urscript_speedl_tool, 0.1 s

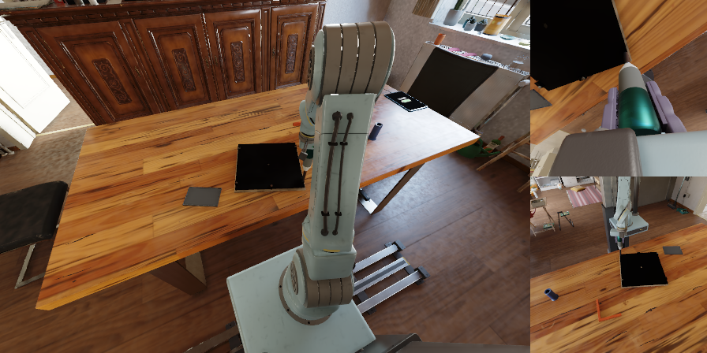R 152 521 537, 0 100 1, 99 0 -11, 35. Base. Camera 701, 0 77 64, 100 0 0

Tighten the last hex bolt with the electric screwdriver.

speedl(in_tool([0.000, -0.001, 0.004, 0.00, 0.00, 0.00]), a=5)
rq_move(163)
set_base([0.000, 0.000, 0.00])
